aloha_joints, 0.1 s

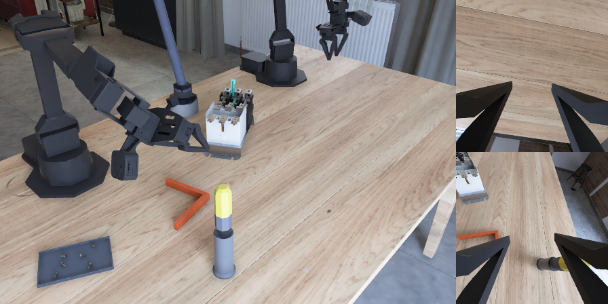R joints -9 9 86 46 80 69, 503 -394 244, 21 68 -70, 96 -1 28, 59. L joints 21 -14 112 -2 75 28, 349 364 192, 13 -2 -99, -11 99 -3, 52. Camera 1019 -832 664, -59 60 -54, 72 69 -1
[0.369, -0.244, 1.947, -0.029, 1.315, 0.485, 0.79, -0.155, 0.159, 1.504, 0.796, 1.404, 1.207, 0.90]

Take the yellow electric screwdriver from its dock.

[0.369, -0.244, 1.947, -0.029, 1.315, 0.485, 0.79, -0.250, 0.210, 1.477, 0.902, 1.382, 1.311, 0.90]
